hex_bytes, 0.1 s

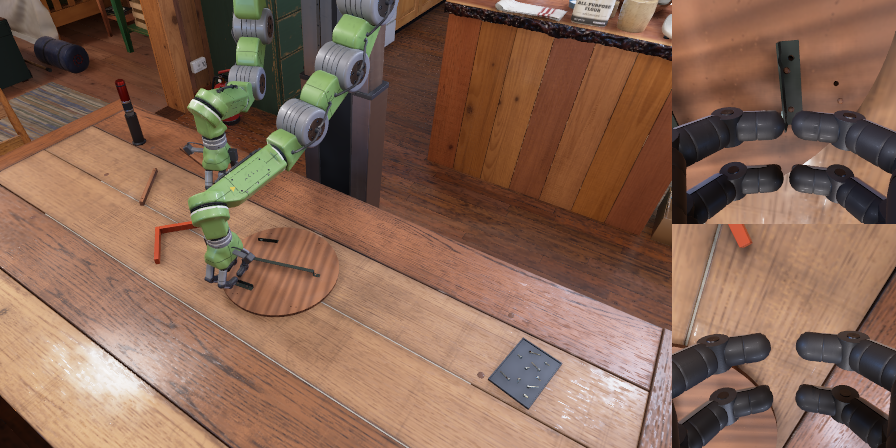R -312 828 1052, 0 100 3, 15 -3 99, 14, tips 18 -15 130, 18 15 130, -18 15 130, -18 -15 130. L -267 925 813, 4 99 11, -49 11 -86, 3, tips 18 11 128, 18 -8 127, -18 -8 127, -18 12 127. Base. Camera 1710, 0 68 74, 100 0 0

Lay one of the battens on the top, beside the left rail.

800800800800800800E438008008008008008008008008008008008007FF7E3762800800800E5E800800800800800800800800800800800800800800800
